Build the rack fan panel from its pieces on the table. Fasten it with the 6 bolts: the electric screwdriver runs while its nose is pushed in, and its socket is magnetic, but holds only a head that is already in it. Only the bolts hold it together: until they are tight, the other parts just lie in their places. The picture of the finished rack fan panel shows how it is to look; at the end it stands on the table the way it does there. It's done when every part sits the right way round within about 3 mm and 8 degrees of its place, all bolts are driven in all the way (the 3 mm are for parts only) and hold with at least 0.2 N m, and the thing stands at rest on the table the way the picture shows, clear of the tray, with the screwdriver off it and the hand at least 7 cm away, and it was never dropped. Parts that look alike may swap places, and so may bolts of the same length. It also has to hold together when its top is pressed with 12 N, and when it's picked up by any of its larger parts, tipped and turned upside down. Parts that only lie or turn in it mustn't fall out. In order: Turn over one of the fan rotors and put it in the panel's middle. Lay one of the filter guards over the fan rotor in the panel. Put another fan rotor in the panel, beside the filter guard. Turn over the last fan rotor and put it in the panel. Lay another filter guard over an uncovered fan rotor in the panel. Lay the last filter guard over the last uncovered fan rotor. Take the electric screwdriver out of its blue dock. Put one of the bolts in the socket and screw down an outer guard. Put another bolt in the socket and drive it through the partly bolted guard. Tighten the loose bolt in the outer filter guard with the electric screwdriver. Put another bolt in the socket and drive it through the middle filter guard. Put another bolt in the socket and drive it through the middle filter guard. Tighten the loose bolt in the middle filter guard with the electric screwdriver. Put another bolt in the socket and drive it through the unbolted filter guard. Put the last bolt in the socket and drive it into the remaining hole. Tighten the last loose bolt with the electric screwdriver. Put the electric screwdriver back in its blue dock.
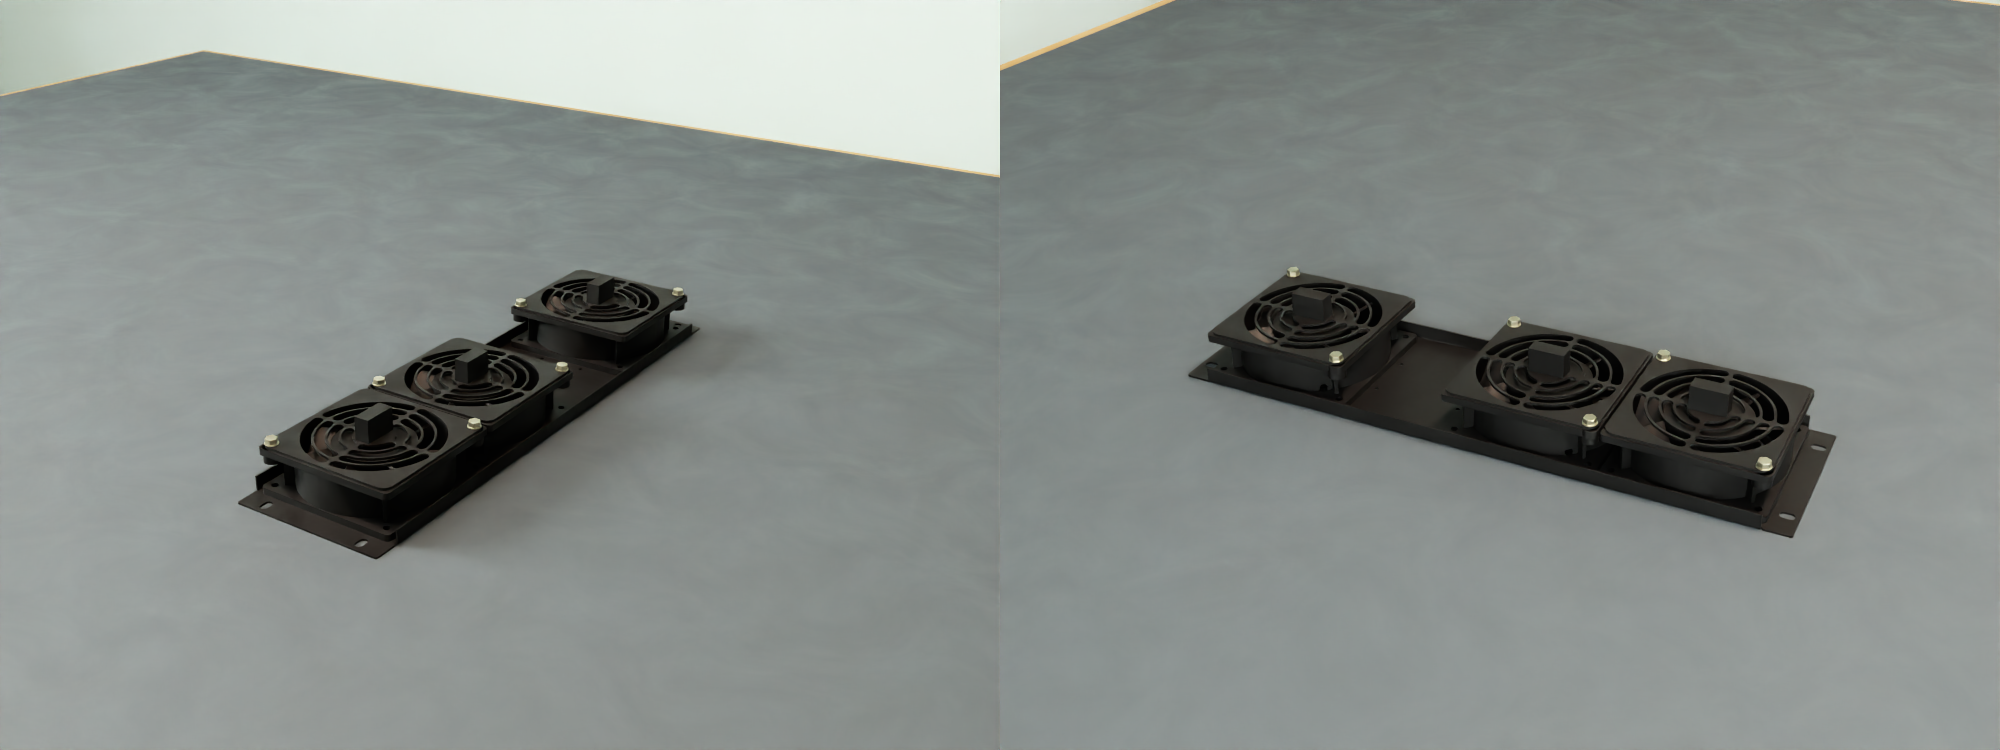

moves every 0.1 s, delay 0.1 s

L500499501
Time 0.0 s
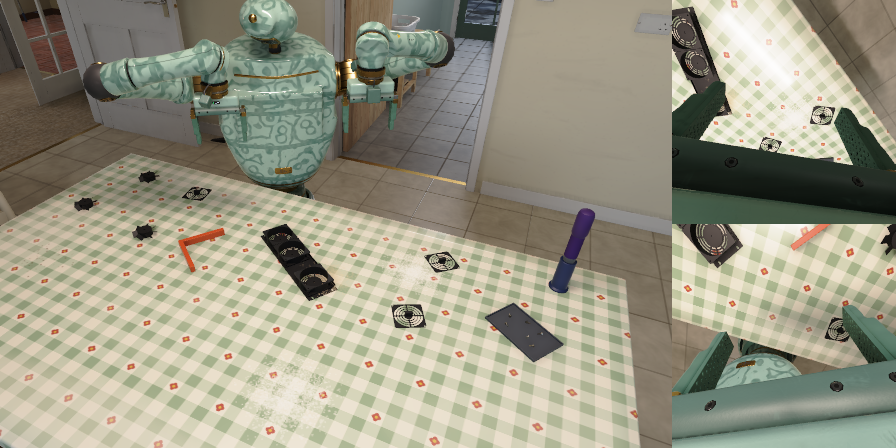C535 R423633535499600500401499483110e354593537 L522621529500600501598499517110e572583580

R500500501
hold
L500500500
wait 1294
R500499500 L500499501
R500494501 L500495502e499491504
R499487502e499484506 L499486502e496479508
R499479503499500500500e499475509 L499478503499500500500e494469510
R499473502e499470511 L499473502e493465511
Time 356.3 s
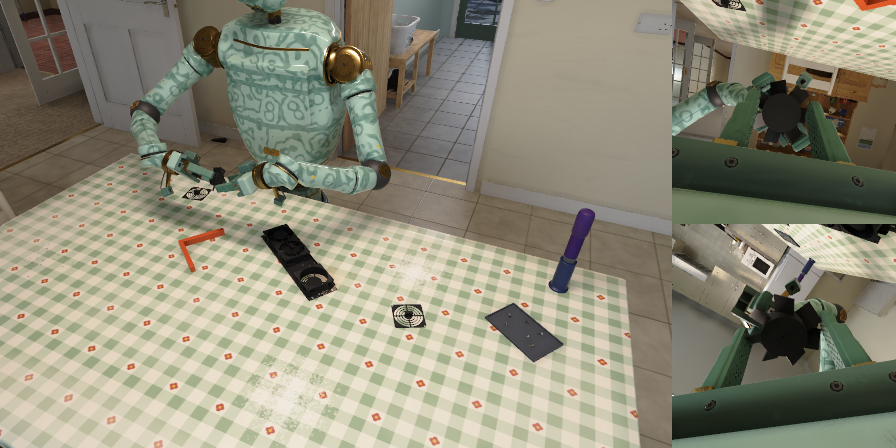C535 R422655521591514460518573566068e344643609 L425657520416540537459500409047e530657535

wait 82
L499499501
L497499502501500500500
L496499502
L496499501
L497499501
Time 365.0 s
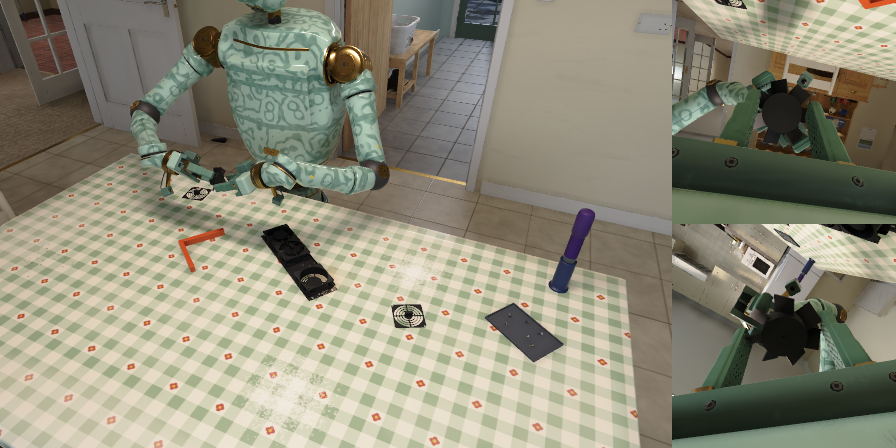C535 R422655521591514460518573567068e344643609 L423657521416539538459501409047e528658535

L497499501
L497499502
L497500502
hold
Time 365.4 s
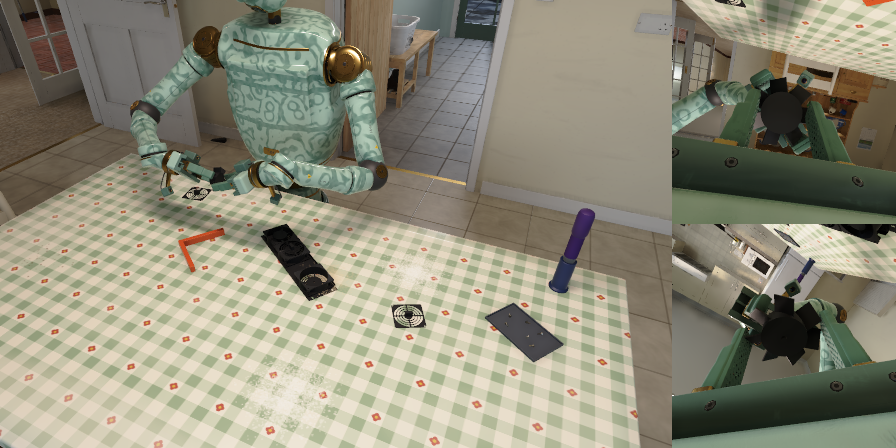C535 R422655521591514460518573567068e344643609 L422657521416539538459501409047e527658535

hold
L500499501500499500490
hold
hold
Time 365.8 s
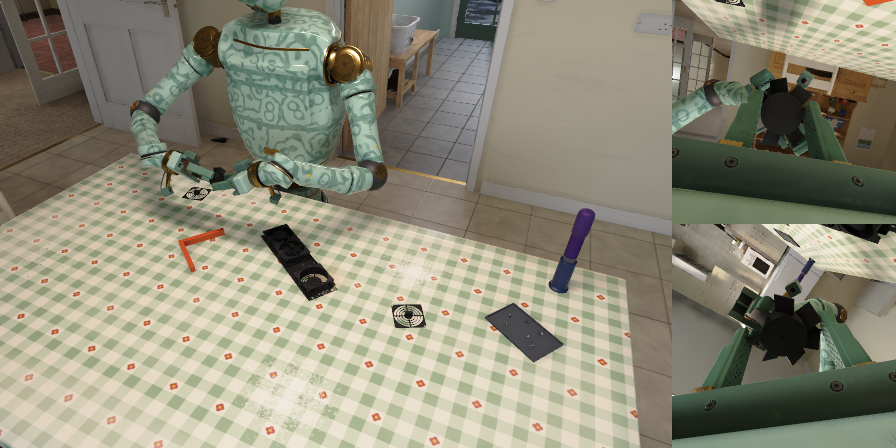C535 R422655521591514461518573567068e344643609 L422657521416539537460501408041e527658535

hold
L500500500500500500494
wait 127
R501499501500500500520
hold
R500500500
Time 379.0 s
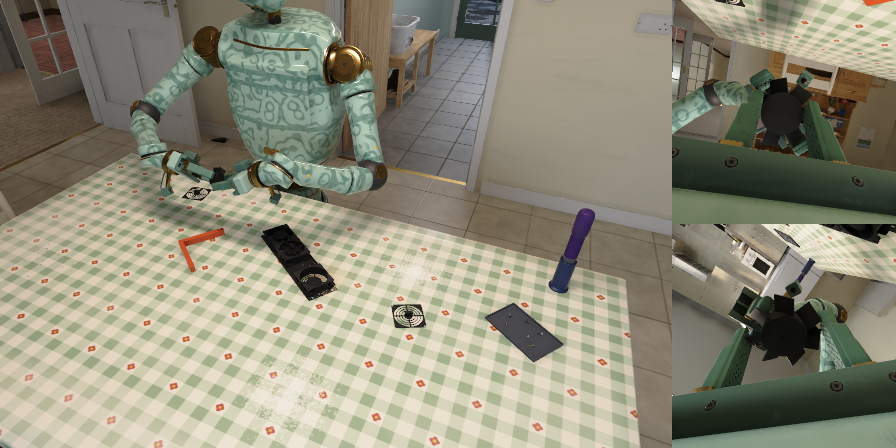C535 R422655521591514460518572567088e344643609 L422657521416539537460501408041e527658535

hold
hold
hold
hold
R496499503
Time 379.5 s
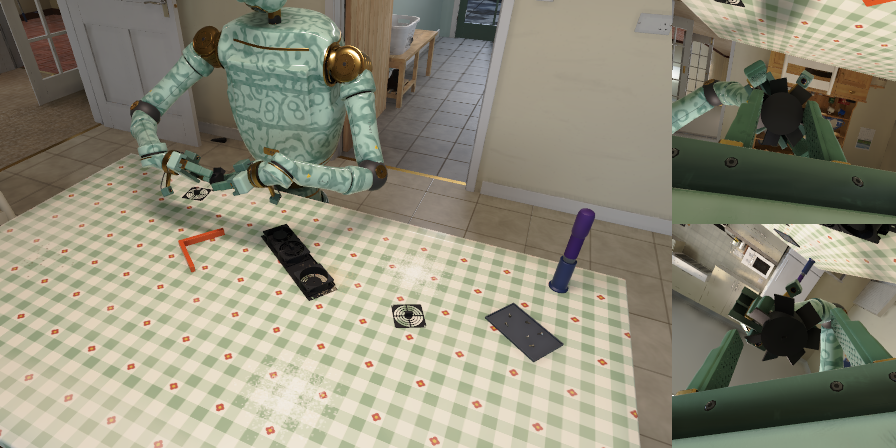C535 R422655521591514460518572567088e344643609 L422657521416539537460501408041e527658535

R490498506 L501499500
R479499510500500501500 L504499499
R469500515502500504500e483484518 L510500496
R463504518505500510500 L519503491500499497500
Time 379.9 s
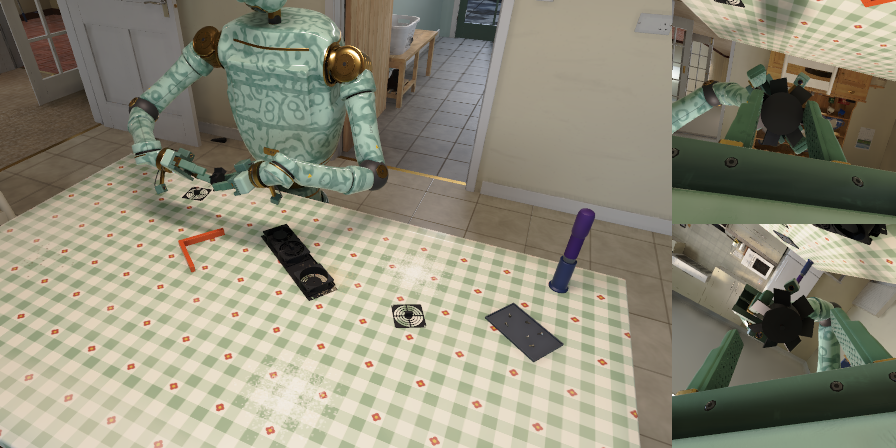C535 R411656526590519460515572568088e340640614 L425657520416540537460501408041e529657535

R462509518507500517500 L527507485500498493500
R460514518509500522500 L530510480501495487500e521485491
R457517519511499525500 L529512477501493481500
R454518520512499526500 L528513476500492476500
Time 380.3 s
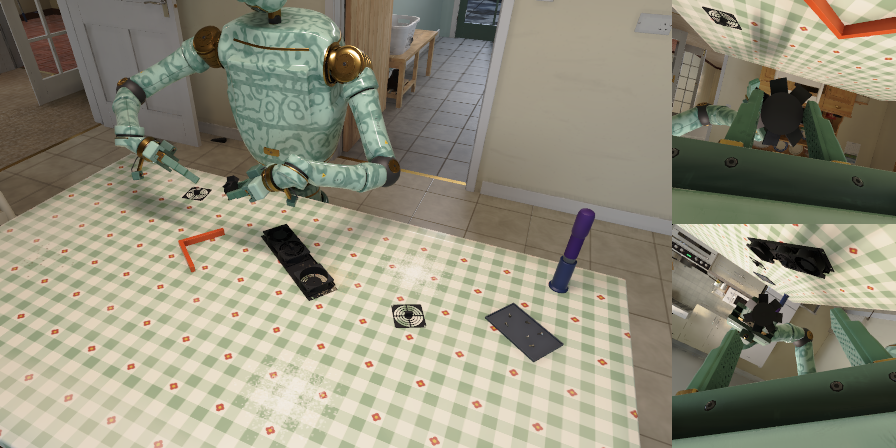C535 R395661533580548464495565576088e331625621 L436661512422554532468509406041e538651531

R454518521512500526500 L529513475500491474500
R454518521512500527500 L530513475501490474500
R454517521512500527500 L531513474501490474500
R454516521512499527500 L532513475500490474500
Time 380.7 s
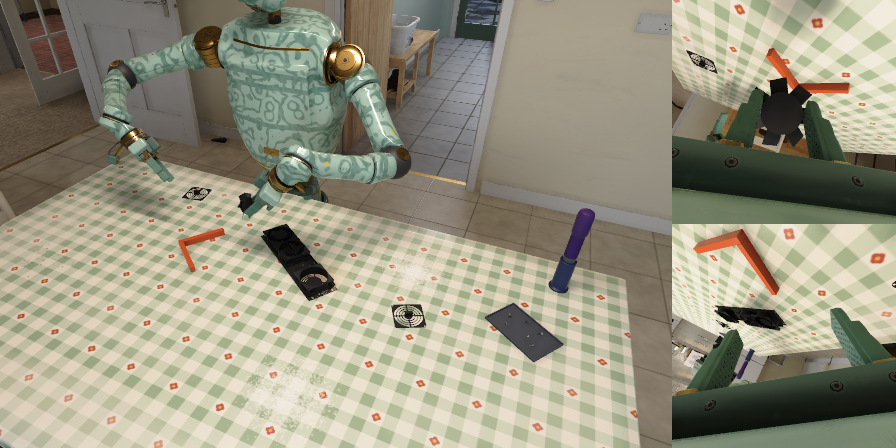C535 R375668542555580476474544586088e327615624 L449667501445580523487519403041e541639522

R453515521512499526500 L531512476500490474500
R454513521511500526500 L531512476501491474500
R456513521511500525500 L532511476501491474500e487482485
R461511518510500522500 L533510476500490473500
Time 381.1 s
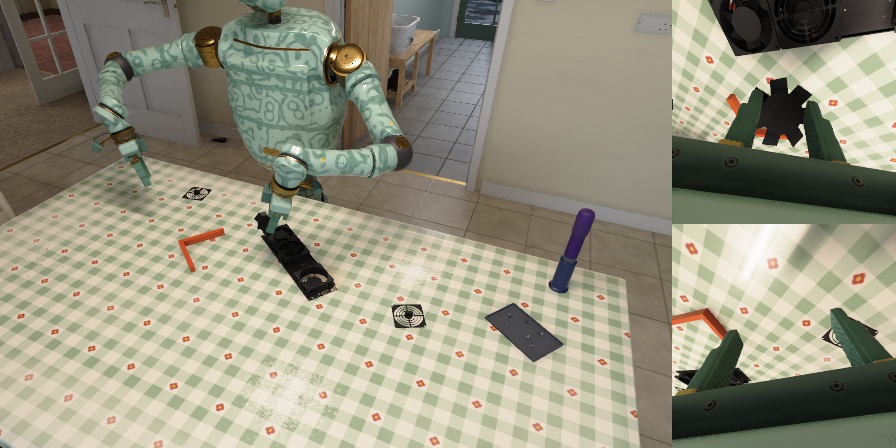C535 R353675552517598493461514591088e326610625 L465673489481597518513520403041e539630515

R469508514508500518500 L532509476500490473500
R478505510506500513500 L531509476501491474500
R486503506504500508500 L531509477501491474500
R494502503502499504500 L531509478500491474500
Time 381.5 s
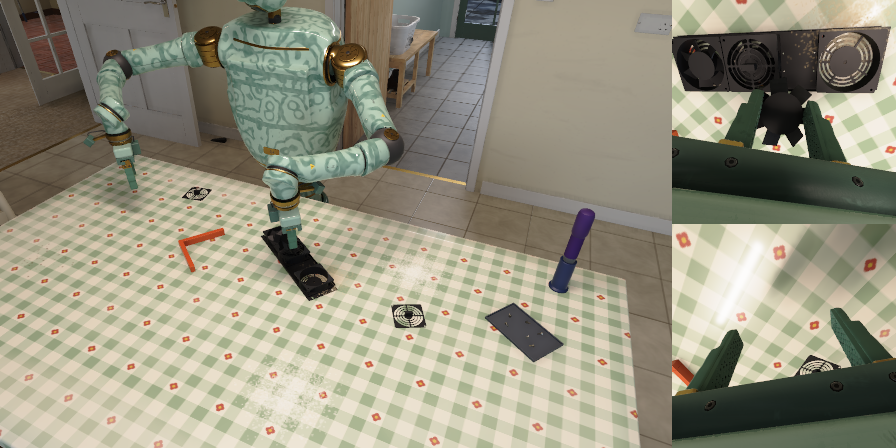C535 R344676556501600500461501592088e326609624 L477677479513597518531514406041e531622509

R498500501 L529508479500491475500
R500499500500500501500 L525509482500492478500
L520513485500494482500
L513519491500496488500
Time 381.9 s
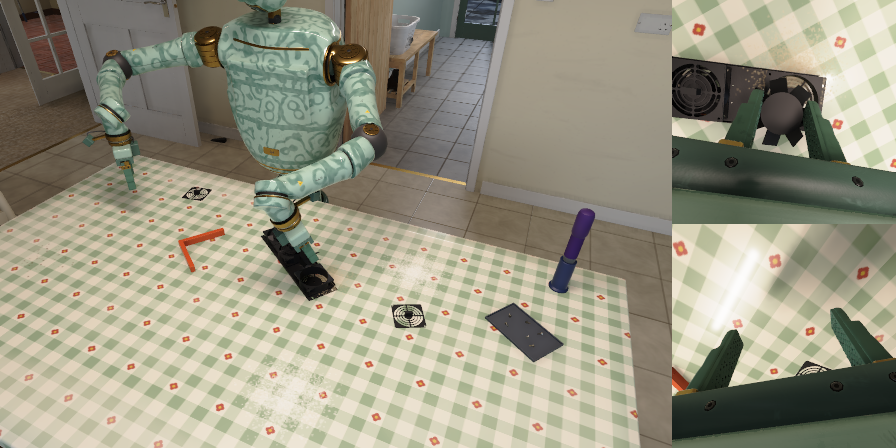C535 R344676556499600500460500592088e326609624 L488681471541588522545501411041e519620506

L505524497500499494500
L501522501
L499515502
L499508502
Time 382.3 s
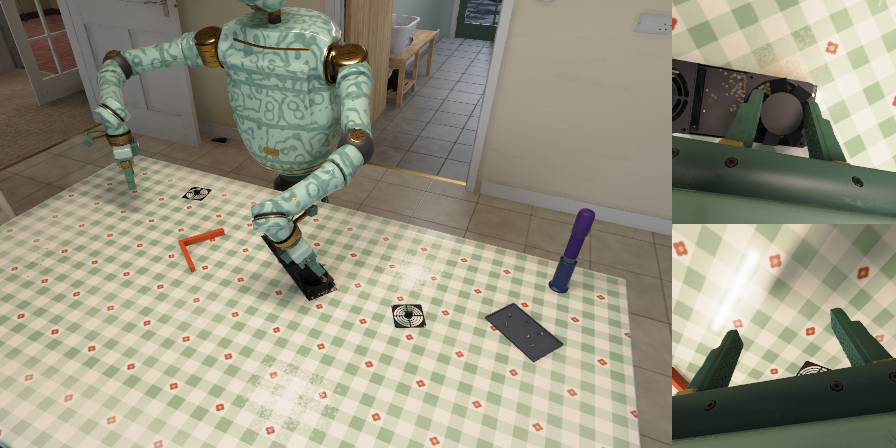C535 R344676556499600500460500592088e326609624 L490690470546586523546499411041e514624508

L499503501
hold
hold
hold
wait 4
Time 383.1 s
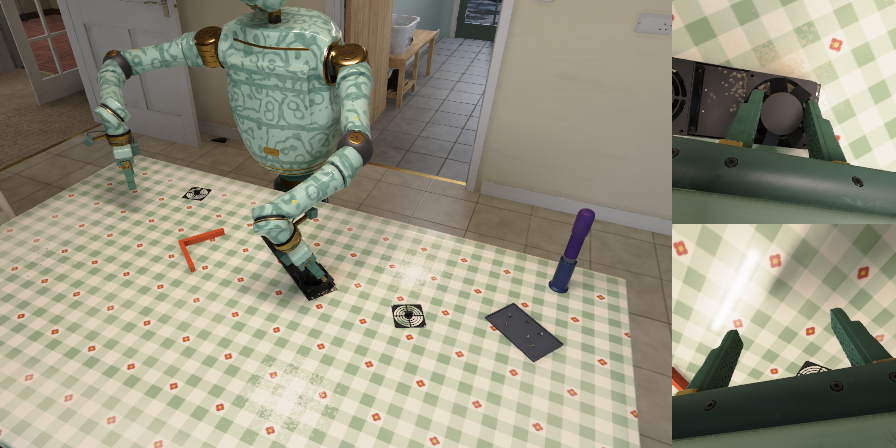C535 R344676556499600500460500592088e326609624 L490690470546586523546499411041e514625508

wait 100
L500500501
L501501502
L501502502
L501502502
L500501501
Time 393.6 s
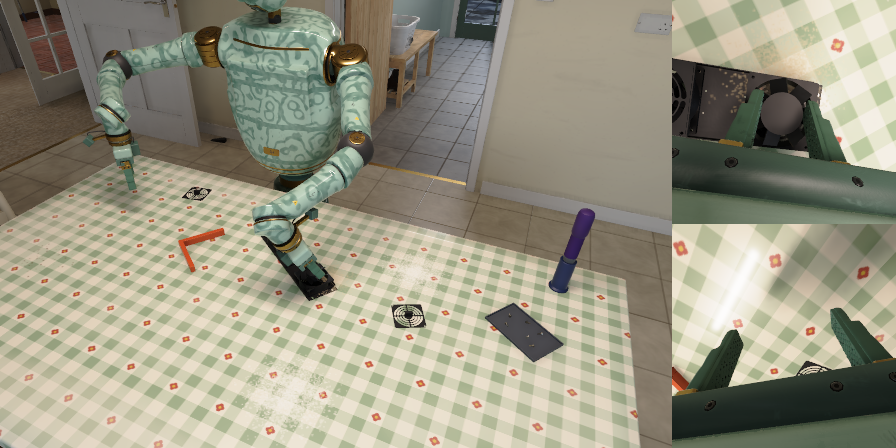C535 R344676556499600500460500592088e326609624 L490691471546586523546499411041e514625508

L499501500
L499500499
L501500499
hold
